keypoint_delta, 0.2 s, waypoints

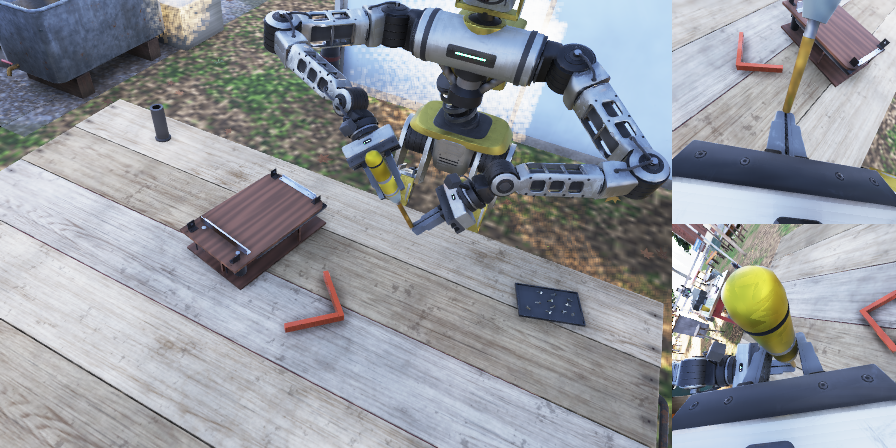R 150 660 784, 42 51 -75, -86 49 -15, 34. L 228 775 792, -73 68 -6, -7 1 100, 2. Base. Camera 921, 4 70 71, 100 -6 0

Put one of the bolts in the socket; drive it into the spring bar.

R502503500492506500509496503 L497496501499496496498496504 B500500500
